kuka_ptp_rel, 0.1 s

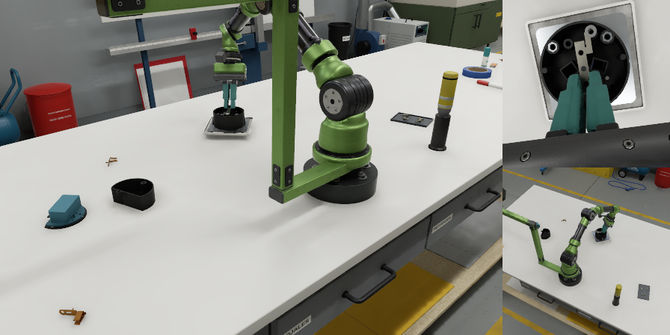R joints 1 48 -16 72 -6 96 -5, 467 -42 837, -24 26 -94, 72 70 0, 9. Camera -573 751 1269, 69 -58 -44, -65 -76 -2

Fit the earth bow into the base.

PTP_REL {A1 0.01, A2 0.10, A3 0.01, A4 0.06, A5 0.11, A6 -0.20, A7 0.04}
GRIP(0.2)
